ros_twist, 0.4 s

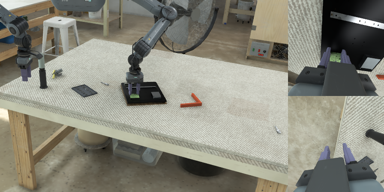R 380 -259 912, 0 -1 -100, -100 10 0, 44. L 335 336 804, 1 0 -100, -12 99 0, 35. Base. Camera 2073 199 1663, -89 10 -45, 8 99 6

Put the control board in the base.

right_twist: {linear: {x: 0.000, y: 0.000, z: 0.000}, angular: {x: 0.00, y: 0.00, z: 0.00}}
right_gripper: {position: 0.044}
left_twist: {linear: {x: 0.000, y: 0.004, z: -0.007}, angular: {x: 0.00, y: 0.00, z: 0.00}}
left_gripper: {position: 0.000}
cmd_vel: {linear: {x: 0.000, y: 0.000}, angular: {z: 0.000}}
